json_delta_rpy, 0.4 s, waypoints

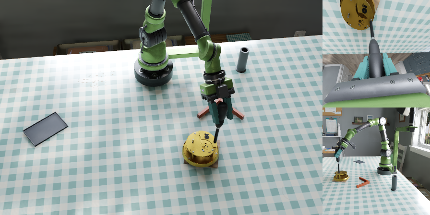R 463 183 991, 55 16 -82, -28 96 0, 39. Camera 1229 -98 1974, -64 7 -76, 11 99 0

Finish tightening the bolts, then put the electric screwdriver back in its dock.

{"arm": {"position": {"x": 23.7, "y": -10.1, "z": -2.0}, "rotation": {"roll": 0.0, "pitch": -0.1, "yaw": 0.0}, "grip": 0.31}}
